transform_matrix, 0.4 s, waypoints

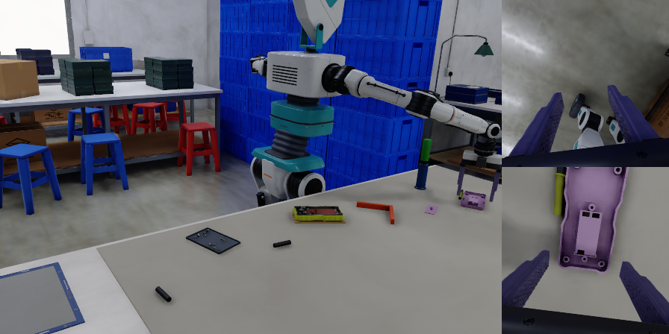R 380 -649 812, 0 0 -100, 43 -90 0, 102. L 390 331 1007, 0 0 -100, 57 -82 0, 64. Base. Camera -1211 -1449 1401, 54 79 -31, 83 -56 3
right matrix: 0.902 0.433 0.002 0.380 0.433 -0.902 0.004 -0.649 0.004 -0.003 -1.000 0.812; gripper: 0.102
left matrix: 0.819 0.573 0.001 0.390 0.573 -0.819 -0.002 0.331 0.000 0.003 -1.000 1.007; gripper: 0.064
base: 0.000 0.000 0.000

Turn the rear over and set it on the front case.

right matrix: 0.897 0.442 0.003 0.380 0.442 -0.897 0.002 -0.647 0.004 0.000 -1.000 0.776
left matrix: 0.820 0.573 0.001 0.390 0.573 -0.820 -0.002 0.331 0.000 0.003 -1.000 1.007
